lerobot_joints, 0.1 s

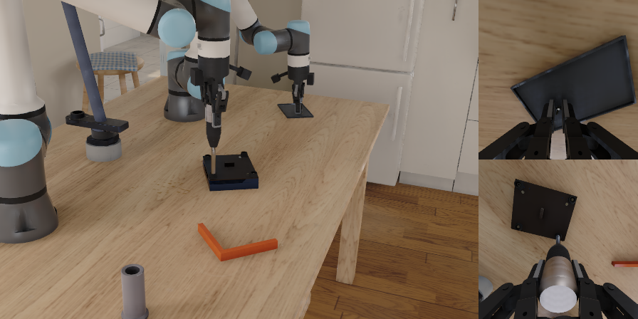R joints 32 -2 114 112 90 -13, 370 -70 198, 0 -1 -100, 71 -71 0, 37. L joints -48 6 140 149 88 -42, 418 600 30, 6 2 -100, -10 99 1, 10. Camera 890 -1310 658, -31 86 -39, 94 35 2
{"right_j1.pos": 31.8, "right_j2.pos": -1.7, "right_j3.pos": 114.1, "right_j4.pos": 112.1, "right_j5.pos": 90.1, "right_j6.pos": -13.0, "right_grip.pos": 44, "left_j1.pos": -47.6, "left_j2.pos": 5.7, "left_j3.pos": 139.8, "left_j4.pos": 148.7, "left_j5.pos": 87.8, "left_j6.pos": -41.6, "left_grip.pos": 12}

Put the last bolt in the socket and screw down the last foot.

{"right_j1.pos": 31.7, "right_j2.pos": -1.6, "right_j3.pos": 114.9, "right_j4.pos": 113.2, "right_j5.pos": 89.9, "right_j6.pos": -13.1, "right_grip.pos": 32, "left_j1.pos": -47.6, "left_j2.pos": 5.6, "left_j3.pos": 139.2, "left_j4.pos": 147.9, "left_j5.pos": 87.4, "left_j6.pos": -42.3, "left_grip.pos": 12}
